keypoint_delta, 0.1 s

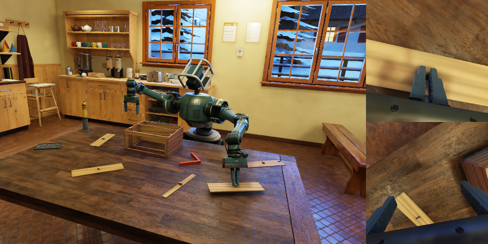R -368 414 1721, 1 100 0, 83 -1 -55, 110. L 276 566 991, 5 90 -44, -99 0 -11, 7. Base. Camera 1369, 1 27 96, 100 -5 0

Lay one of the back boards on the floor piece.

R500500500 L487463519498500502485500497 B500500500
